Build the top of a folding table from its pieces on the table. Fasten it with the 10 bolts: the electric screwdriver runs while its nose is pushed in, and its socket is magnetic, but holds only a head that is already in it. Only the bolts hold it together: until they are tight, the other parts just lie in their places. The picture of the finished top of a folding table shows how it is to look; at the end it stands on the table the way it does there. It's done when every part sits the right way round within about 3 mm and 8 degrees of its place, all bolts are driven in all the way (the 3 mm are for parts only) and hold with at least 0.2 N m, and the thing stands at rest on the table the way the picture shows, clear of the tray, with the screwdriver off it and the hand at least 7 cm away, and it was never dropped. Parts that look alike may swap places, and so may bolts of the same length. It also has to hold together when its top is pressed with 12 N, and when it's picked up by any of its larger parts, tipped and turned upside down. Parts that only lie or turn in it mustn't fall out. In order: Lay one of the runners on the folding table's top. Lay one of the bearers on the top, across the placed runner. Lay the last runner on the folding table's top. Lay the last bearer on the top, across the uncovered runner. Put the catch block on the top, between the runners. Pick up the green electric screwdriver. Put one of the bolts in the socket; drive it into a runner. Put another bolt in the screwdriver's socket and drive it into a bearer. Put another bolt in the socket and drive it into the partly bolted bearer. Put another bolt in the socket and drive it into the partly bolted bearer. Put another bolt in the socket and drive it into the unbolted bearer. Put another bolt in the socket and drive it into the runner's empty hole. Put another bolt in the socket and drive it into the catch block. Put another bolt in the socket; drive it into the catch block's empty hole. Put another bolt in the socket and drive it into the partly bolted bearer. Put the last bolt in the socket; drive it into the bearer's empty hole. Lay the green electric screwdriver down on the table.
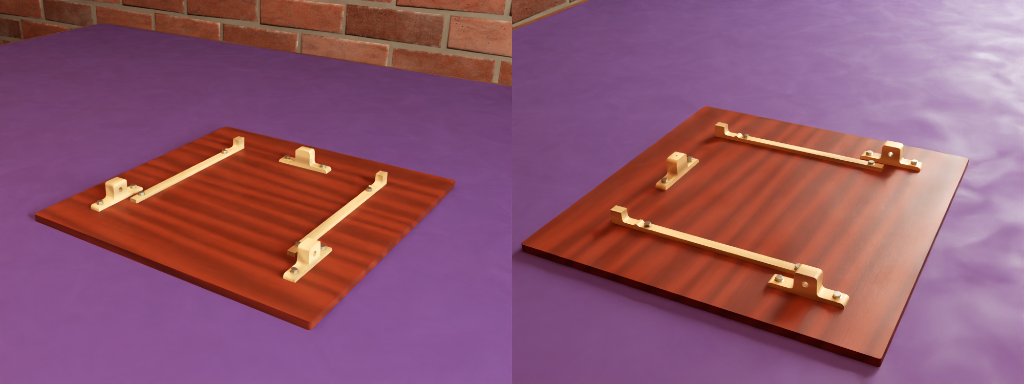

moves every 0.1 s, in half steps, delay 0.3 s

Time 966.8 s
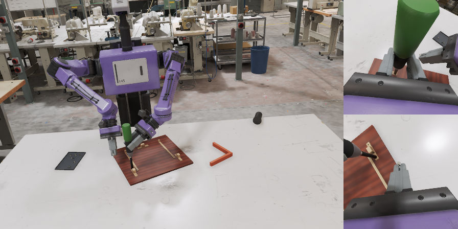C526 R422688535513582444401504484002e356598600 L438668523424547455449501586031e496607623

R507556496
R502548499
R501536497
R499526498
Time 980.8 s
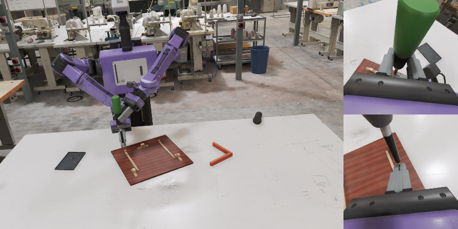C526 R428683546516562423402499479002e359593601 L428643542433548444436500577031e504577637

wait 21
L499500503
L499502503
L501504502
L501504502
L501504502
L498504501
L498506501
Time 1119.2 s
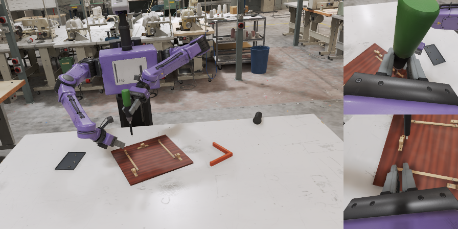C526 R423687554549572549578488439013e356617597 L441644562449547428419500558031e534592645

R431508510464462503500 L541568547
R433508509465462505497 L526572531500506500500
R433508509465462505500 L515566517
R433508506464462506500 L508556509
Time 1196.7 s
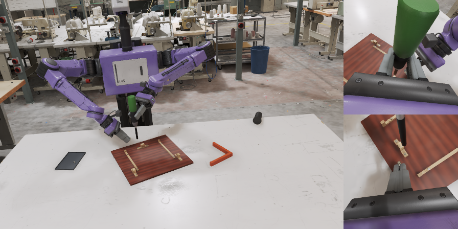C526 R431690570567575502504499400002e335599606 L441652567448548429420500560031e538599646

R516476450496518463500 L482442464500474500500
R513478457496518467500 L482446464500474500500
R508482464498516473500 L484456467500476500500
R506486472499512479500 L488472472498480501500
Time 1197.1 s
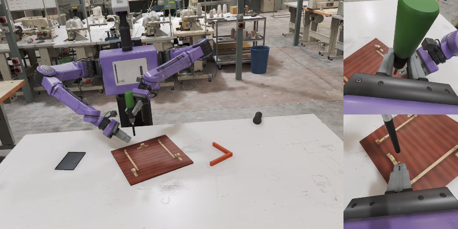C526 R434686562581558494493499400002e329610607 L438643561457548423412500548031e532594643

R503492482498508485500 L492492479498484501500
R503494489 L494508487
L496518493
L499520498
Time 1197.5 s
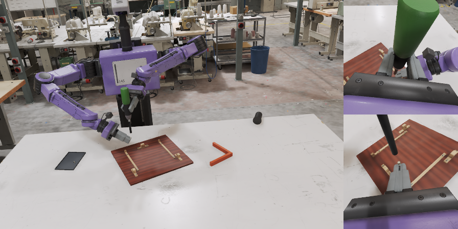C526 R435684558586550489487499401002e326618609 L436640557465547419408500539031e526590640

L500516500
R501500502
R501498502
hold
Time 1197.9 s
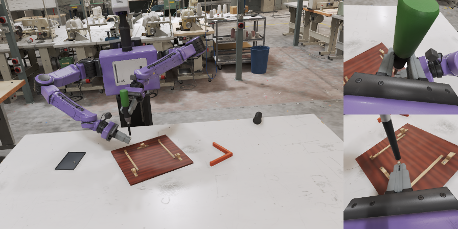C526 R435684557587548487486499401002e325619609 L436643555467547418407500537031e525592638

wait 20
L499500503500498500500
L499502503
L499504503
L501504502
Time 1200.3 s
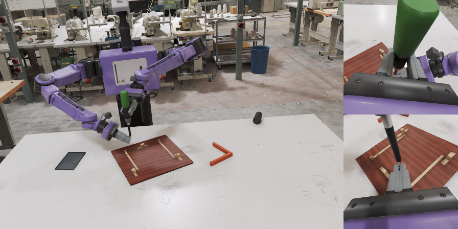C526 R435683557587548487486499401002e325619609 L436643556467547418407500537031e525592638

L501506502
L501506502
L499506503
L499506503
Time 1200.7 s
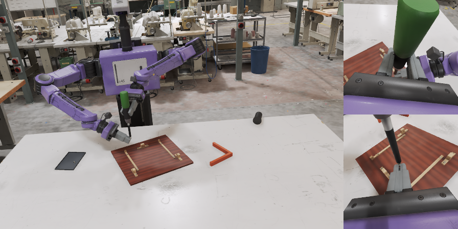C526 R435683557587548487486499401002e325619609 L436644556468547418407500537031e524592638

hold
hold
hold
hold
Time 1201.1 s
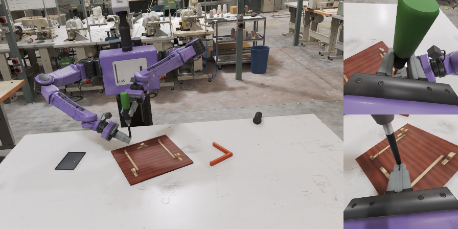C526 R435683557587548487486499401002e325619609 L436645556468547418407500537031e524593637

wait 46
R500500500500500500514
R500500500500500500511
R498502501
R486506504 L500494500
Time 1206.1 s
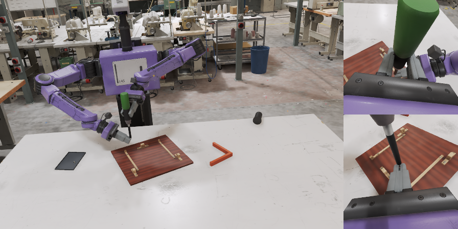C526 R435684557587548487486499401003e325619609 L436645556468547418407500537031e524593637

R472512508498498501500 L501490502
R458516508493490504500e472516520 L501480502
R451516505485482509500 L502468503
R450514498475474513500 L524468497
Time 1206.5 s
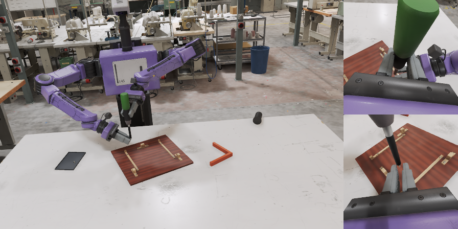C526 R434684557587548487486499401013e324620610 L436645556468547418407500537031e524593637

R452510495470468516500 L552474489
R455508495467464518500 L585494482500498500500
R457506496466462521500 L609514479
R457506496466464521500 L623526478e568522545
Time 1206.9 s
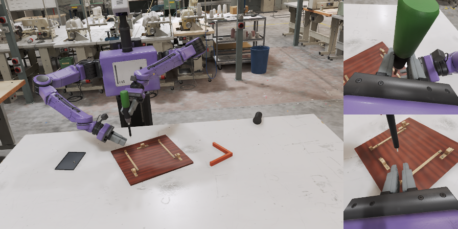C526 R427686558585551491496490401013e321621612 L437642556468547418407500537031e527592640

R456506494466464521500e494492506 L628532479500496500500
R455506495468464520500 L631534480e562526551
R454508494468464520500e493500507 L632534481
R454502494467462518500 L631530480500496500500
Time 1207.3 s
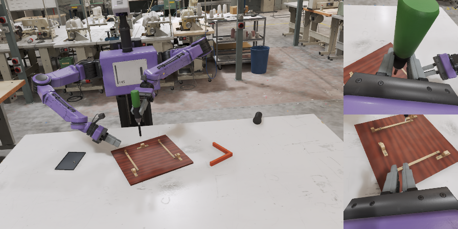C526 R421687556581559497517473405013e320619613 L454644552468548418407500536031e537595647

R455504495465462519500 L628534479
R455502492465464519500 L613536481
R454504491466464521500 L592542485
R454506491468464520500 L565550490499498498500
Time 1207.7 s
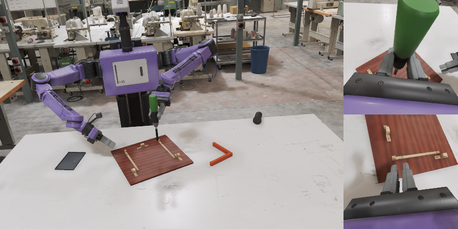C526 R414688555574567501538459417013e319619614 L474649549470548418406500534031e545600655

R454504491468464520500 L542556495
R454504494468464520500 L522552498
R454504494465464519500 L512544500
R454504494465462519500 L506530501
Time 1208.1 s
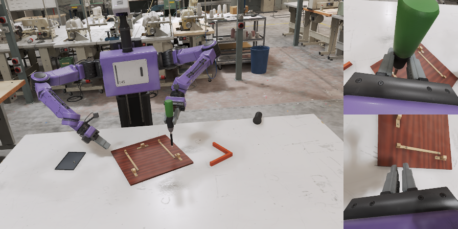C526 R406688553565576502560450437013e318618615 L489657546471548417406500533031e548604658

R453504492465462519500
R454504491468464520500 L501506502498500501500
R454504491468464520500
R454504491468464520500
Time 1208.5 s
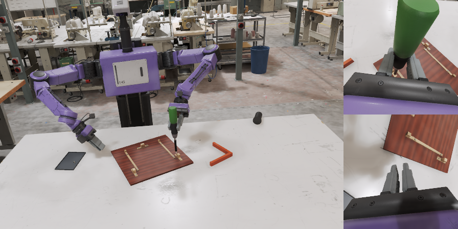C526 R400688552557582499575447461013e316617617 L490664546471548417406501533031e549609658

R455504492466464521500
R454504491465464519500
R456502490465464519500
R453502489465464519500
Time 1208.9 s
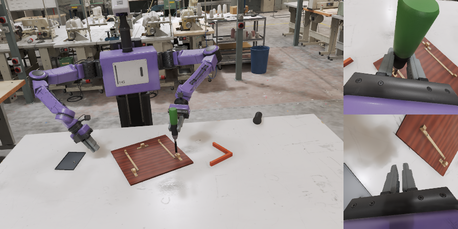C526 R394689551550587495585450482013e314616619 L490664546471547417406500533031e549609658

R455502488466464521500
R453502489468464520500
R455502488468464520500
R455502488468464520500
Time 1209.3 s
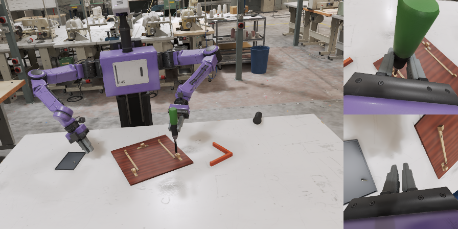C526 R387689549542590487591459508013e311616622 L490664546471547417406500533031e549609658

R455500488465464519500
R455500488465464519500
R456500490465464519503
R458500489468464520500
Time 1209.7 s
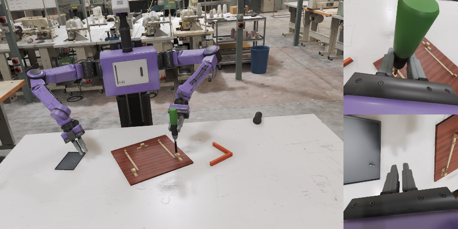C526 R380689548536591478590472532013e308617626 L490664546471547417406500533031e549609658

R459502490469466519496
R465514489473470517500
R471530492477476512500
R482540494484484508500
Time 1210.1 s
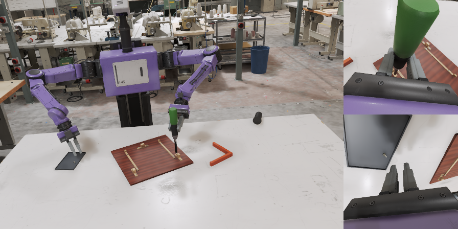C526 R374689546531589468584490553013e305618630 L490664546471547417406500533031e549609658

R489542497
R494532499
hold
hold
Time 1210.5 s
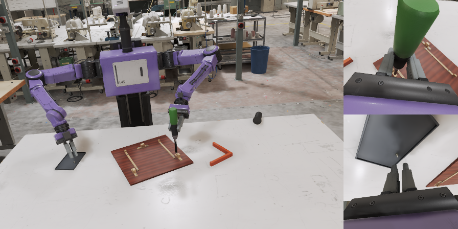C526 R370694545530587462577502564012e304619632 L490664546471547417406500533031e549609658

hold
hold
hold
hold
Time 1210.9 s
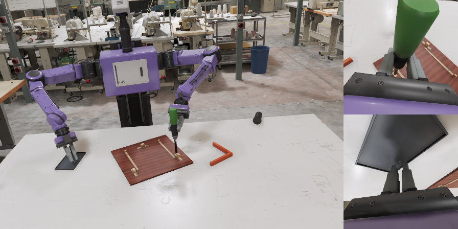C526 R369697545530587461576503565012e304620631 L490664546471547417406500533031e549609658

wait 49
R501502502 L499498503
R501508502 L498500504
R501512502 L498502504
R501514502 L499504503
R501510502 L499504503
R501506502 L499504503
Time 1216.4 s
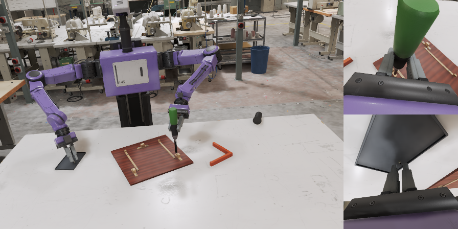C526 R370698545530587461576503564012e305620631 L490664546471547417406500533031e549610658

L499504503
hold
hold
hold
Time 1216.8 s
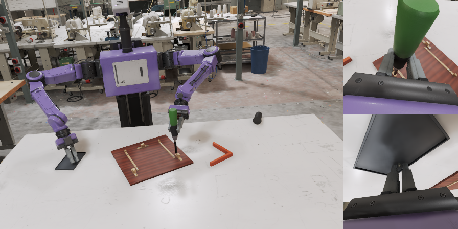C526 R370699545530587461576503565012e305620631 L490665547471547417406500533031e549610658

R498500501500500500488
hold
hold
hold
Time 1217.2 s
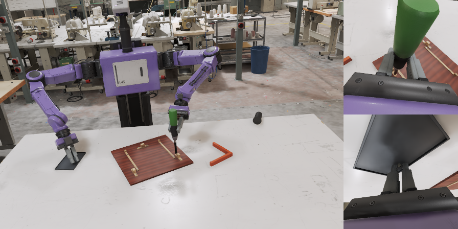C526 R370699545530587461576503565006e305620631 L490666547471547417406500533031e550611658

R498494501
R495488503
R490486504
R486490504
R486500504
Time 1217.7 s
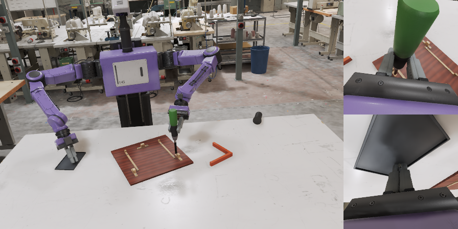C526 R369699545530587461576503564006e305620631 L490666547471547417406500533031e550611658

R489508502
R494510501
hold
R498504501500500500515
